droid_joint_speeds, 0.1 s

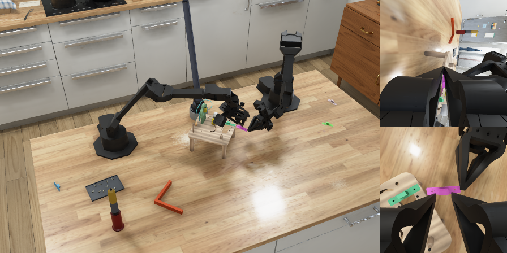R joints 61 39 48 12 75 128, 315 72 149, -2 36 -93, 93 35 12, 25. L joints 33 9 127 102 48 -44, 342 110 127, 9 -93 -36, 1 -37 93, 0. Camera 1589 -671 1310, -73 28 -63, 37 93 -1

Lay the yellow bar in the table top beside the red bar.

[0.00, 0.00, 0.00, 0.00, 0.00, 0.00, 0.63, 0.00, -0.01, 0.00, -0.01, -0.01, 0.01, 1.00]
